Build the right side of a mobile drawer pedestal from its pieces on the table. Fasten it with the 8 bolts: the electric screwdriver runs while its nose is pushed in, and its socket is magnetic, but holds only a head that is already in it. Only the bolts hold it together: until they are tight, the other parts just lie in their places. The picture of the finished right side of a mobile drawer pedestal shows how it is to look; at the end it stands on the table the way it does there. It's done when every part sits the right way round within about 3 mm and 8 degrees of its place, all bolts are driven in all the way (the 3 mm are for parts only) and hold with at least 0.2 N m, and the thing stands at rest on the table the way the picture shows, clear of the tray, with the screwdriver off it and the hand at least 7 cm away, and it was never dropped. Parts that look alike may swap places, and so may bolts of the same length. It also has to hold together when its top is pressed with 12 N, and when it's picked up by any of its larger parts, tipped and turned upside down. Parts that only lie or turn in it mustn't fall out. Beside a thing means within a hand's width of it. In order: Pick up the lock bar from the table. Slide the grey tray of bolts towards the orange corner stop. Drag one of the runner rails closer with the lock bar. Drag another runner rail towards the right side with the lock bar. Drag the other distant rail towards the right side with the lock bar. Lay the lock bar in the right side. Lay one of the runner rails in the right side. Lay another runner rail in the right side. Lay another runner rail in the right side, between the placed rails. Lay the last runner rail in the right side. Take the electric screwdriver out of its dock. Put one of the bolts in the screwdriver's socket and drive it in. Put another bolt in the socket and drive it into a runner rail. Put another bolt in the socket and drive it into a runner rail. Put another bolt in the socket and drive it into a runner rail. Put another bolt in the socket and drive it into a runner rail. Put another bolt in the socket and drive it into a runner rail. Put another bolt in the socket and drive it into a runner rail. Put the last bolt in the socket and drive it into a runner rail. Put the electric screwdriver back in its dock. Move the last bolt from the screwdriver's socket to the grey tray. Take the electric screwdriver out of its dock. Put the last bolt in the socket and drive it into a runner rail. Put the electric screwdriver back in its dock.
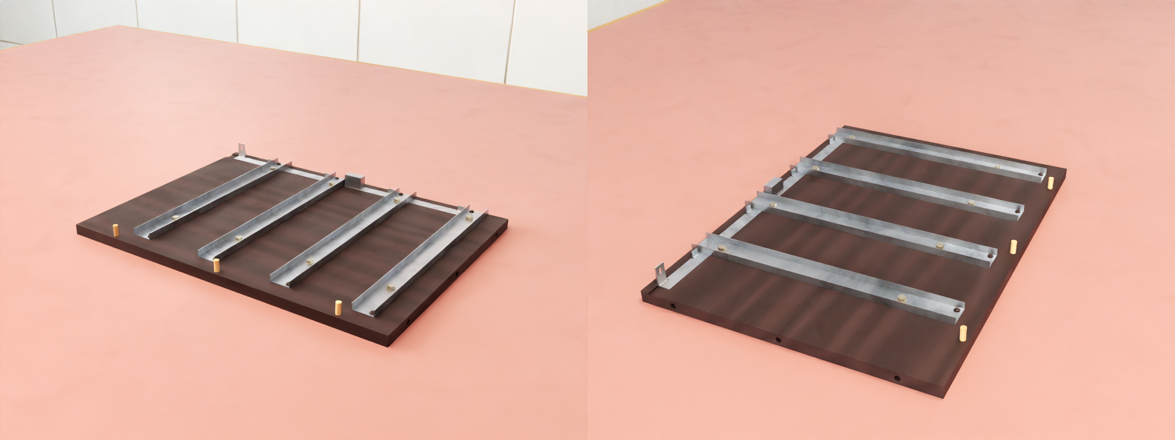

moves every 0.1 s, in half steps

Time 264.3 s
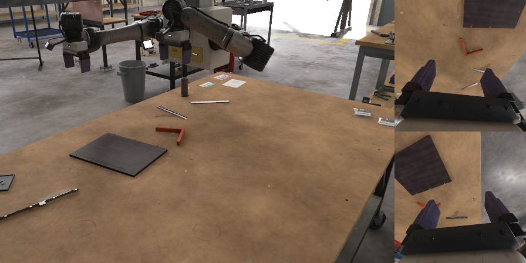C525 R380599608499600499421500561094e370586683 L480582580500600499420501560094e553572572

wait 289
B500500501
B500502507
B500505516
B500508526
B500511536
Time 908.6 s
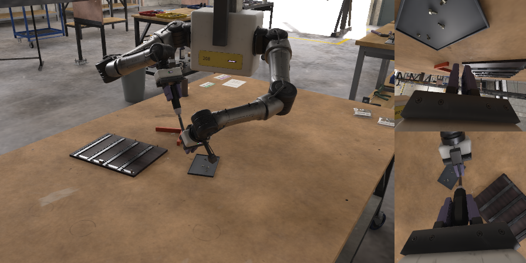C525 R480615571528581449413500451027e405607640 L494656548471581552413500450010e577610564

hold
hold
hold
hold
hold
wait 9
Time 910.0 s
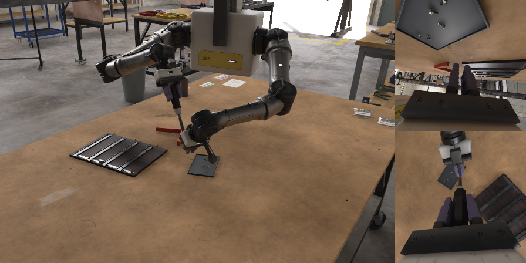C525 R480615571528581449413500451027e405607640 L494656548471580552413501450010e577610564

hold
hold
hold
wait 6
R490500502502500501500 L504502502496500498500
R477504502507500503500 L511504505493500497500e516490494
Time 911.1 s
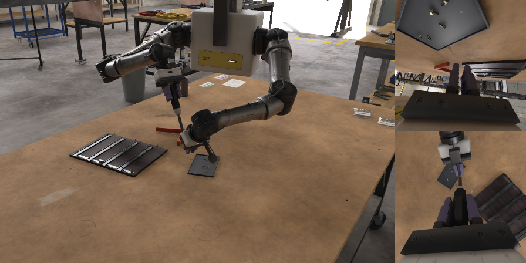C525 R479616571528582449413500451027e405607640 L495656548471581551413501450010e577610564

R457510506514500509500 L521506508486500493500
R437516507523500513500 L533506509477500487500
R422518509528500516500 L541508511472500484500
R412518511530500517500 L544508510470502483500
R410514512529500518500 L546508511470502483500
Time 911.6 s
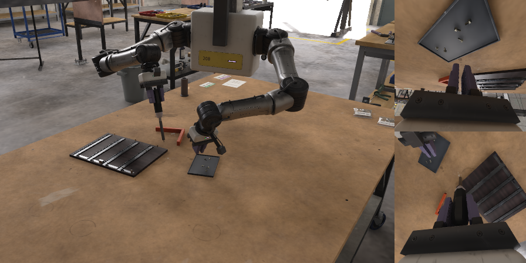C525 R460620574517594470413500451027e400602644 L505658550483593531413500451010e587605563

R407512513529502518500 L547506509470500483500
R407506513529502518500 L546516507472500484500
R407504513529500518500e485468513 L542530505474502485500
R421508511524500514500 L527538504483502489500
R440518509517500511500 L513534502
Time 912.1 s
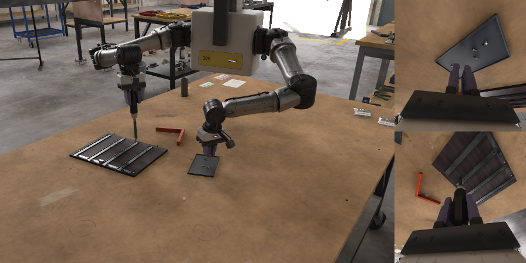C525 R440623577504600492413499451027e396596648 L514663552493599511412500452010e595603562

R467526504510500507500 L502524501
R487528500
R498520499 L501502498498500499500
hold
R500500500
hold
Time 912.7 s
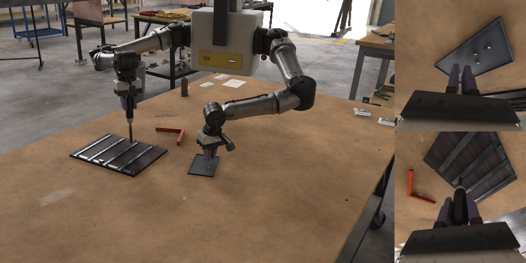C525 R435628577500600497413499451027e396597649 L514667552494599510412500452010e595604563

hold
hold
hold
hold
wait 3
R499502502
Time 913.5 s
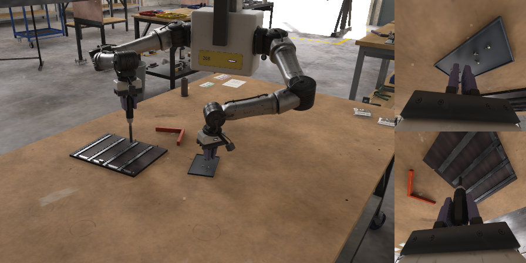C525 R435628577501600497413499451027e396597649 L514667552494599510412500452010e595604563

R498510504502500501500
R497514505
R498512504
R499508502
R500506500
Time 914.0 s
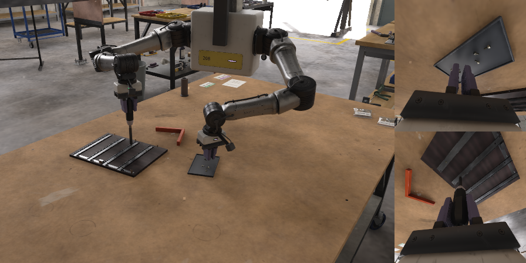C525 R435631578500600497413499451027e395598650 L514667552494599510412500452010e595604563

R500506500
R500506500
R500506500
hold
hold
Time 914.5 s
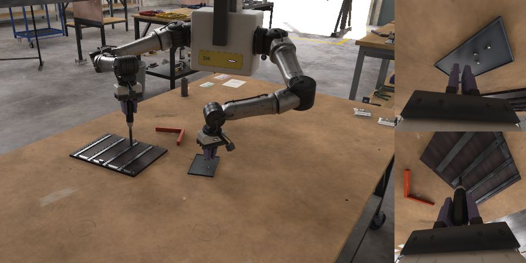C525 R435633578500600497413499451027e396599650 L514667552494599510412500452010e595604563

R500498500
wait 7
R500500500
R498504499
R500506500
hold
R500508500
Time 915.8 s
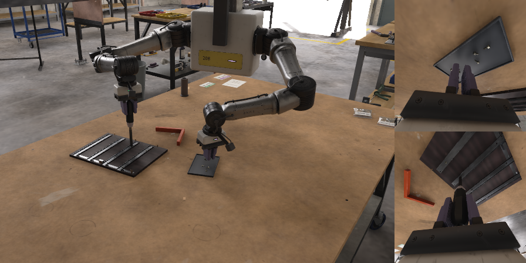C525 R435633578501600497413499451027e396599650 L514666552494599510412500452010e595604563

R500510500 L499500502
R500510500
R500510500
hold
hold
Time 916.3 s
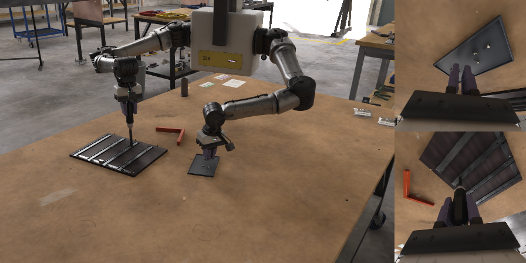C525 R435634578501600498413499451027e396600650 L514667552494599510412500452010e595604563

hold
hold
hold
hold
hold
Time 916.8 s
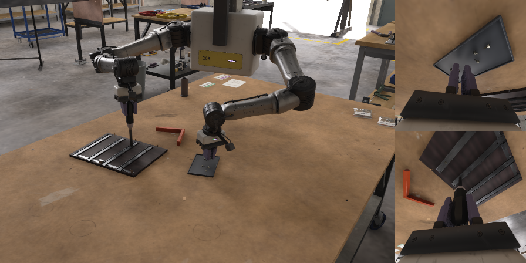C525 R435634578501600498413499451027e396600650 L514667552494599510412500452010e595604563

hold
hold
hold
hold
hold
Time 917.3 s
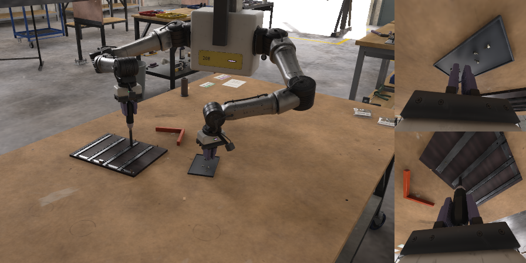C525 R435634578501600498413499451027e396600650 L514666552494599510412500452010e595604563

hold
hold
hold
hold
hold
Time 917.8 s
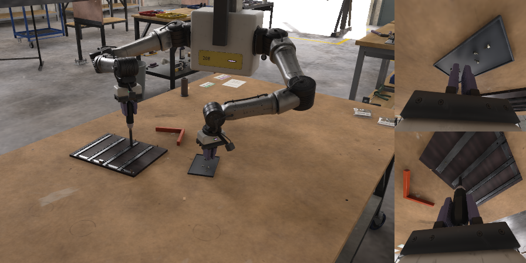C525 R435634578500600498413499451027e396600650 L514666552494599510412500452010e595604563

hold
hold
hold
R499508502
hold
